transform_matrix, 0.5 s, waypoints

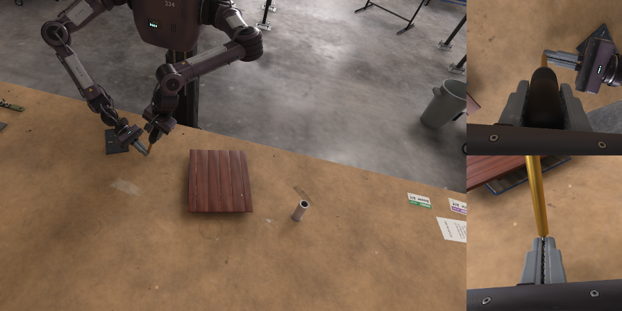R 503 35 40, 30 83 -47, 94 -34 0, 2. L 524 97 205, -8 -31 -95, -23 -92 32, 33. Base. Camera 1228 452 1038, -64 -4 -77, -21 97 12
right matrix: 0.164 0.940 0.301 0.503 0.436 -0.342 0.832 0.035 0.885 -0.005 -0.466 0.040; gripper: 0.002
left matrix: 0.969 -0.234 -0.080 0.524 -0.247 -0.919 -0.306 0.097 -0.002 0.316 -0.949 0.205; gripper: 0.033
base: 0.000 0.000 0.000

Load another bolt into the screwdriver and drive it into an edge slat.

right matrix: 0.162 0.940 0.302 0.504 0.433 -0.342 0.834 0.036 0.887 -0.004 -0.462 0.042; gripper: 0.000
left matrix: 0.855 -0.511 -0.086 0.527 -0.511 -0.802 -0.310 0.097 0.090 0.309 -0.947 0.205; gripper: 0.001
